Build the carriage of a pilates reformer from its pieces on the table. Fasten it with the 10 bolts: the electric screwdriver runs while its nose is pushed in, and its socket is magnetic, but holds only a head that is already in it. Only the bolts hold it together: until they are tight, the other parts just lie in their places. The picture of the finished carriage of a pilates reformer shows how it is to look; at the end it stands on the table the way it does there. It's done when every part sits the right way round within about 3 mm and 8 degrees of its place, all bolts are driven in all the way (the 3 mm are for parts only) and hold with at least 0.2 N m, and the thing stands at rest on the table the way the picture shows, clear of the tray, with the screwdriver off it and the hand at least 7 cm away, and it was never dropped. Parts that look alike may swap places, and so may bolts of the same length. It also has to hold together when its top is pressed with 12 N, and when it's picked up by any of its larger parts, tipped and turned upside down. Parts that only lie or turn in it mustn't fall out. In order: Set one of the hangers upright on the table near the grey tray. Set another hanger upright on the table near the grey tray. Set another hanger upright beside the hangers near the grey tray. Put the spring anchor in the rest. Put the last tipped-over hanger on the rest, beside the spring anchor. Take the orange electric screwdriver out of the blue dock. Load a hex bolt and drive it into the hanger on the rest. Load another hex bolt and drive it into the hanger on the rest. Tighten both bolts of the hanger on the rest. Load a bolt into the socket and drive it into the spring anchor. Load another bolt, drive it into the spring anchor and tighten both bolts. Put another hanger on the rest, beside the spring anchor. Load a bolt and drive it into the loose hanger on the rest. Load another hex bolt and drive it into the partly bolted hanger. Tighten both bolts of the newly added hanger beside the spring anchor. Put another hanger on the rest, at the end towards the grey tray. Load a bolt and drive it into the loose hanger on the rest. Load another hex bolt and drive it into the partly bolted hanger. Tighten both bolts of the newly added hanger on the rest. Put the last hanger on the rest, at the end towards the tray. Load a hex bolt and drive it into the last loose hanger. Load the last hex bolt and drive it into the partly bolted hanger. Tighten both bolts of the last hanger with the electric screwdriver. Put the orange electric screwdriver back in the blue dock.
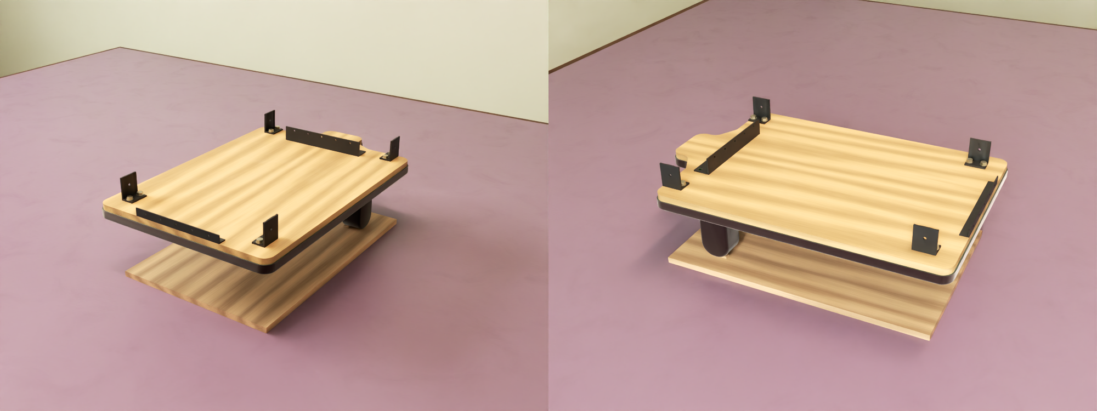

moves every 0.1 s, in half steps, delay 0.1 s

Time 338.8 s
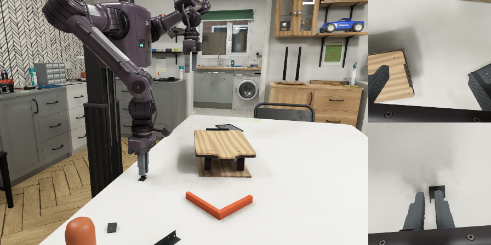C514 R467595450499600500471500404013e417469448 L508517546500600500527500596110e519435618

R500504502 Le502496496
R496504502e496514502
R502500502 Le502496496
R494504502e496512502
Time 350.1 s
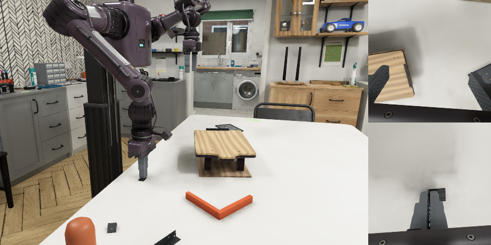C514 R467597450499600501471500404001e416472448 L508517546500600500527500596110e519435619

R500474506500506498500 L502496508494480500460e494484516
R502464510502514498500 L504496510492476500460e494484522
R504452512506522498500 L504496512490470500500e494484526
R508444514508526496500 L506496512490466500460e494484528
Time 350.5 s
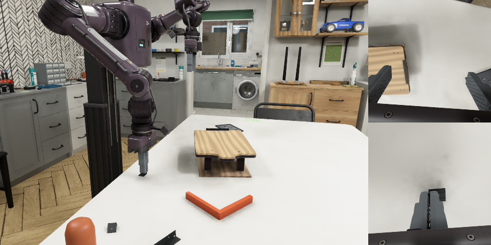C514 R468592451501600501466501406001e412471449 L508517547500600496514504599096e518432623

R510442520508530496500 L506496510490466500460e494486528
R512442524508534496500 L506498510490466502460e496492528
R514444526510534496500 L506498510488466502460
R515446530512534498500 L508496510488466504465
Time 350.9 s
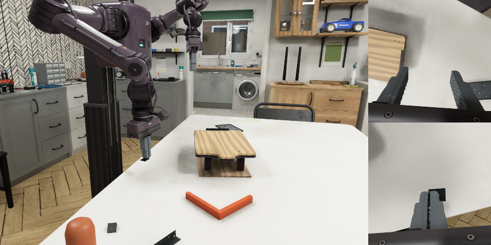C514 R470579455505600507445508417001e403471451 L510516549501599489488511599050e517429629

R515448534510534498500 L508496512488466504500
R517450538510534498500 L506496512490466504500
R519450540512534500500 L504496512490466506500
R523452538512534500500 L506496510488466506500
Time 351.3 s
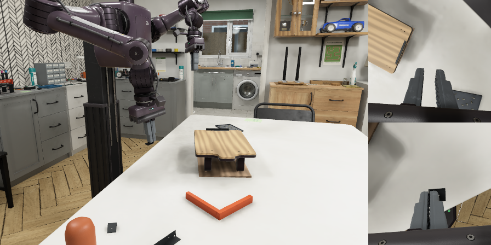C514 R474567462510599513424516437001e398471452 L512516551502598480459519589015e519433639

R525454538512532500500 L508498510488466506500
R525454540514532500500 L506498510488468506500
R525454542514534500500 L506496510488468508500
R523456544514534500500 L506496512488466508500
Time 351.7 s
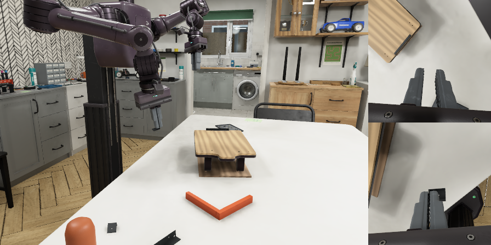C514 R479558469514597519412521458001e398471452 L514515553503596473439523576015e520436644

R525456542514532502500 L506498512488468508500
R527456542514532502500 L506498512488468510500
R527456544514532502500 L508496512488468512500
R527458546516532502500 L506496512488468512500
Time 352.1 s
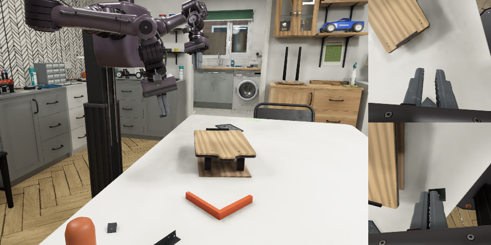C514 R486547479520595525404523487001e400471452 L516515555504594465418524553015e519442654

R525460546516532504500 L506498510488468510500
R527460548516532504500 L506498510488468512500
R529462547516532504500 L506498510488470514500
R529462549518532506500 L506496510488470514500
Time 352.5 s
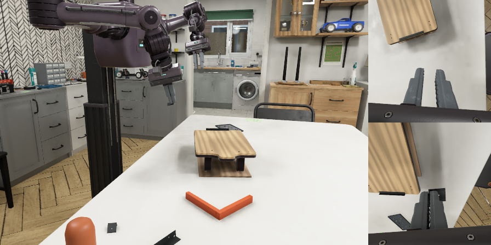C514 R492539489524592531403521514001e404469450 L518514557505591458406519529015e518446661

R529462549518530506500 L506496512488468514500
R529464549518530506500 L506496512488468514500
R529466547518530506500 L506498510488470514500
R529466547518530506500 L508498510488472516500
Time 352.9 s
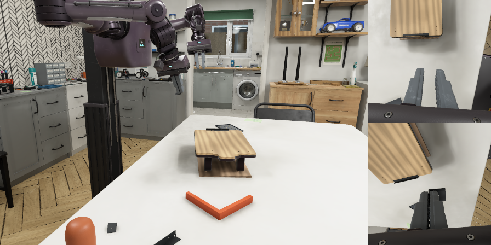C514 R499531500528589537409513539001e410467449 L519514559506587451401509505015e516451667

R529468547518530506500 L508496512486472516500
R527470548518530508500 L506496510486470516500
R527470550520530508500 L506498510488470518500
R527470552520528508500 L508498510488472518500
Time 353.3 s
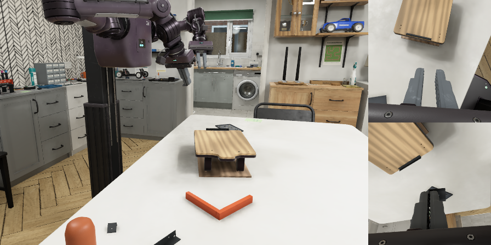C514 R506524510533585542420502560001e416465448 L521513560507583444402496482015e514455674

R529472549520528510500 L508498510486472518500
R531474549520528510500 L506498508486474518500
R531476551522528510500 L506498508486474520500
R531478553522528510500 L508498508486474520500
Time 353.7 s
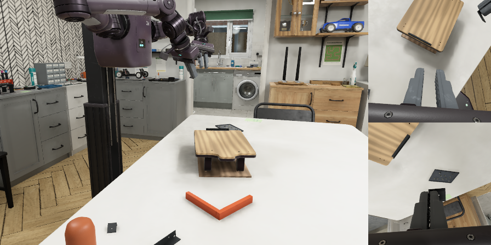C514 R513519521536580547435486575001e424463448 L524513562507578438409479463015e510459680

R531480555522526510500e544486503 L510498508488474520500
R529484555522526510500 L510500506488474522500
R531490553522526510500 L510500506486474522500
R531500551522526512500 L508500504486474522500e484508518
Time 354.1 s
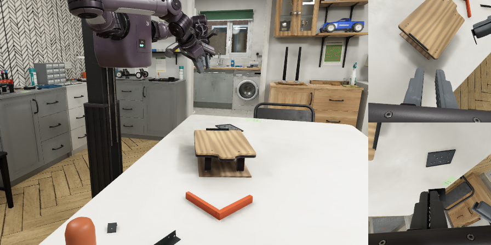C514 R520515533541575552453468582001e434461449 L526513563508573432423461449015e506463684

R529506549522526512500 L506502500486476522500
R525514546522524512500 L506504498486478522500
R523524540524524512500 L504506496488480520500
R521530532522522512500 L502506496490482518500
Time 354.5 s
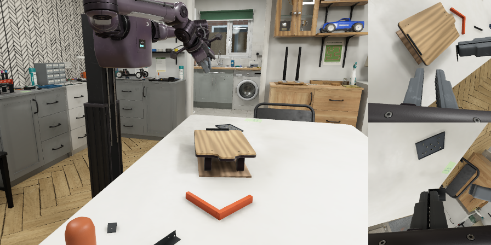C514 R526517542544571556470453583001e441462451 L528514563508568427439445442015e504465687

R512532522520520510500 L500502496492486512500
R506530516516516508500 L500500498494492508500
R502522510512510506500
R502512504506506504500
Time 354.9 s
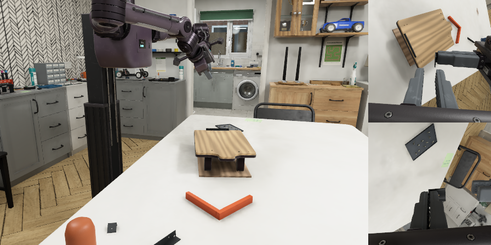C514 R530525548547565560488438577001e446468452 L529515562509564424452436440015e503467688

hold
hold
R496498502
hold
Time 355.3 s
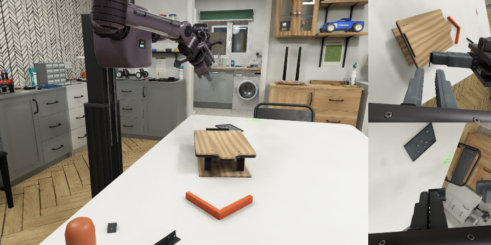C514 R530526548547565560491436576001e446468452 L529515562509564424452436440015e503467688

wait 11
L498500498
L498504494
L498510488500498500500
L500518476
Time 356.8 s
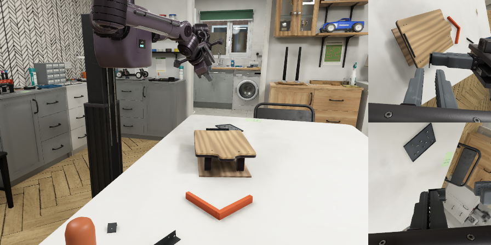C514 R530526548547565560490436576001e446468452 L529516561509564424452436440015e504467687

L499524470498498502500
L502524472
L502520476
L502514480
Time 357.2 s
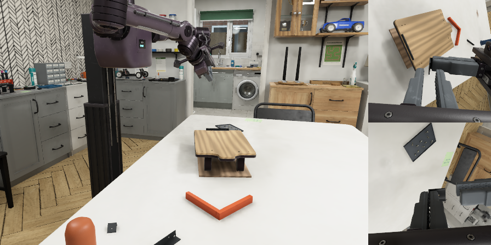C514 R530526548547565560490436576001e446468452 L529520556509564424454435440015e508469683

L498510484
L498506490
L498504496
hold
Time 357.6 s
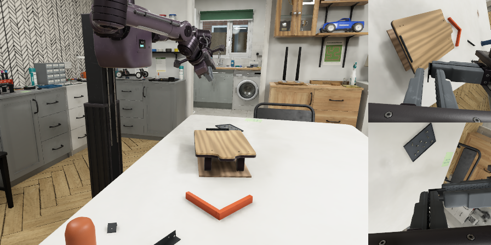C514 R530526548547565560490436576001e446468452 L530523552510564424454435440015e511470679

L498500500
L498500500500500500485
hold
hold
hold
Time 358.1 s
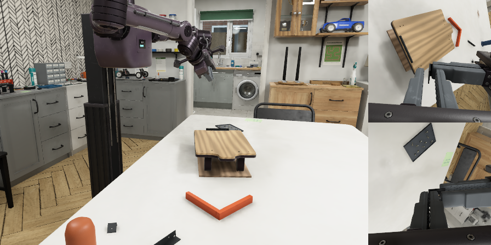C514 R530526548547565560490436576001e446468452 L530524552510564424454435440004e511470679

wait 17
R498500500500500500515
R498500500500500500507
hold
hold
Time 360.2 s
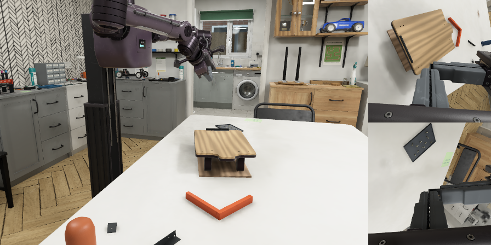C514 R530526548547565560490436576003e446468452 L530524552510564424454435440001e511470679

hold
R496496500
R496494498e498492500
R492488492 Le502496498
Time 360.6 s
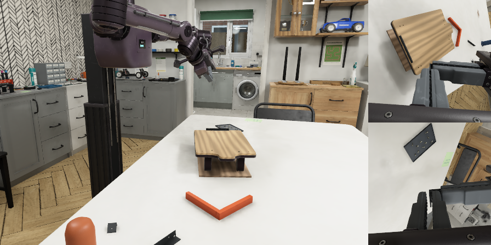C514 R530525548547565560490436576007e446468452 L530524552509564424454435440001e511471679

R486480484
R478472476
R469468471 L496504502500500502500
R465458461 L496504500502496506500
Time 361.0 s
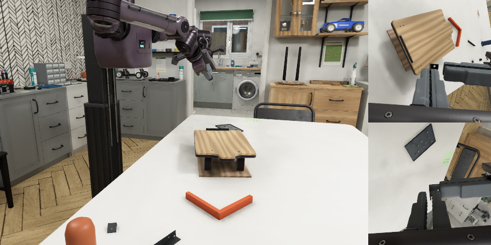C514 R526521544547565560490436576007e438465450 L530524552509564424454435440001e511470679

R463454453 L498512500504492508500
R463464445 L496520500506488514500
R467474437 L494528502508484520500
R473484430 L496532502510480522500
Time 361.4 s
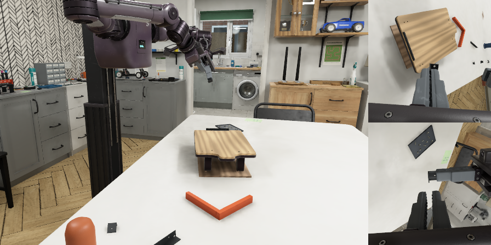C514 R519513533547565560490436576007e421466448 L529527552509567427464433435001e513470676

R477490426 L496534502510478522500
R481498432 L496536500510476522500
R483500446500500500500e462500507 L494536500512476522500
R487500466 L494536502512476522500
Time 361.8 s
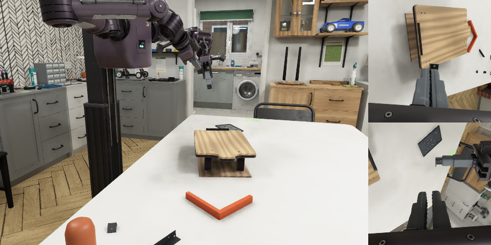C514 R514511517547564560490436576007e408468449 L529536552509575434488435425001e517472671

R494500484 L494536504510476522500
R498500496 L494536504510476522500
L494532502512474520500
L494532502512474518500
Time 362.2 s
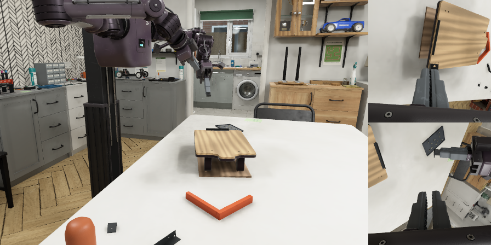C514 R513511513547564560490436576007e407468450 L528543552507581442513442420001e520474665

L494534502512474518500
L496534504512472518500
R498498502 L496534504512472518500
L496534504512472516500
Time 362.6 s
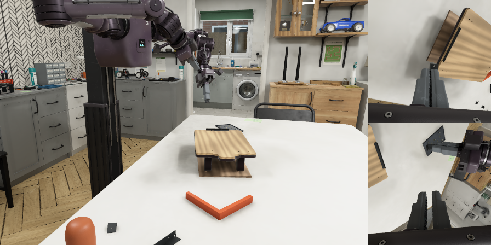C514 R513511513547564560490436576007e407468450 L527551552506587452538453420001e523476658

L496532504512472516500
L494532504512472516500
L494534504512472514500
L494534504512472512500
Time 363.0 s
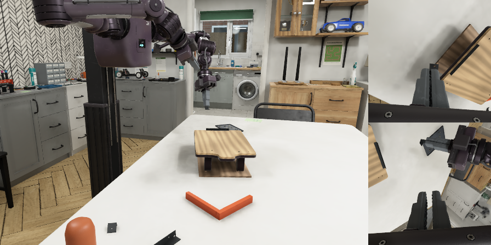C514 R513511513547565560490436576007e407468450 L526559552504592461559467427001e524480651

L494534504512470512500
L494534504512470512500
L496534504512470510500
L496536504512470510500e503512462
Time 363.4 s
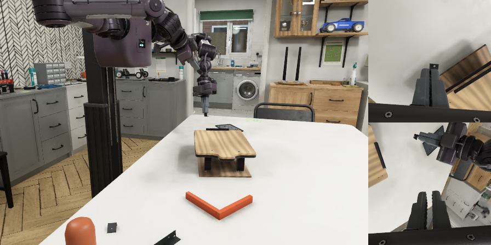C514 R513511513547564560491436576007e407468450 L525566552504595470575478438001e525483646

L494536504512470510500
L494534504514470508500
L494532502514468508500
L494532504512468506500
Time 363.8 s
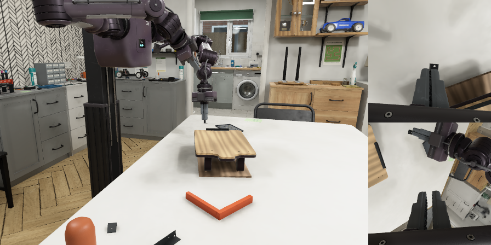C514 R513511513547565560491436576007e407468450 L524575553502598482590490458001e525487635

L494534504512470506500
L496534506514470506500
L496532506514468504500
L496528504512470502500
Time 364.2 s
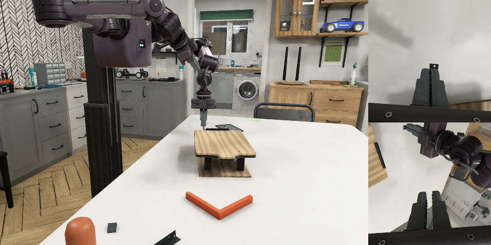C514 R513511513547565560491436576007e407468450 L524583553501600492598498481001e524492628

L498524504510476502500
L500518504506484502500
L498512506504490502500
L498504504502494500500
